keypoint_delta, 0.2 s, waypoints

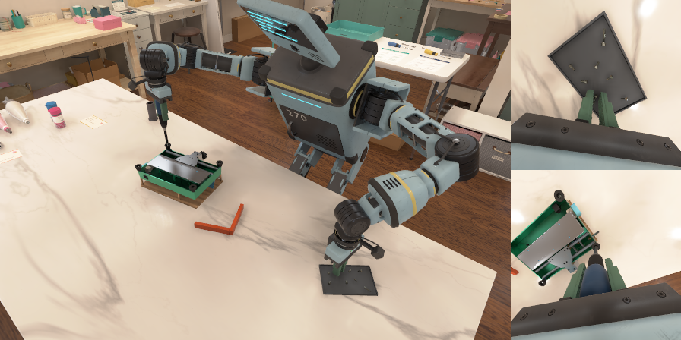R -344 602 1131, -1 100 -1, -64 0 77, 34. L 244 812 601, 0 100 0, -74 0 -68, 12. Base. Camera 827, 0 60 80, 100 -1 0

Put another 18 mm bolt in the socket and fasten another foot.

R499503500480500526523500474 L500501500500500500500500500 B500500500
